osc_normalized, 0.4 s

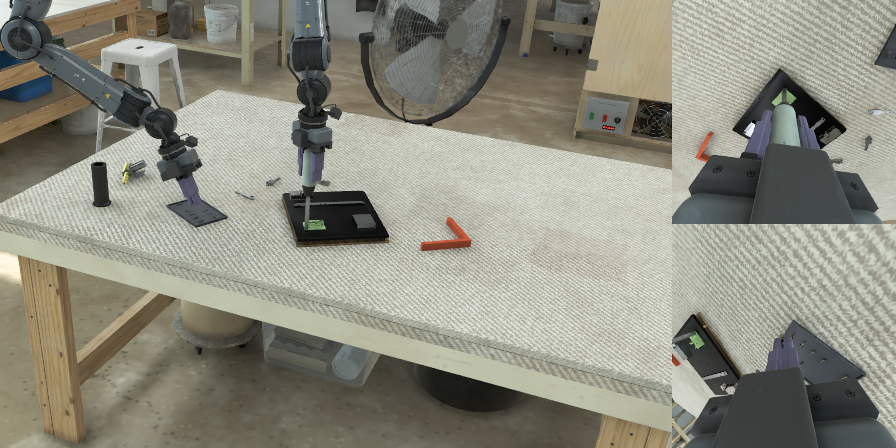R 319 -96 827, 38 19 -91, -69 -59 -41, 2. L 547 88 939, 0 -1 -100, -100 0 0, 35. Base. Camera 1841 -1016 1663, -65 61 -45, 66 75 6

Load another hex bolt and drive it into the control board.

[0.173, -0.042, 0.045, -0.112, -0.253, 0.309, 1.00, 0.000, -0.006, 0.002, 0.000, 0.000, 0.000, 0.99, 0.000, 0.000, 0.000]
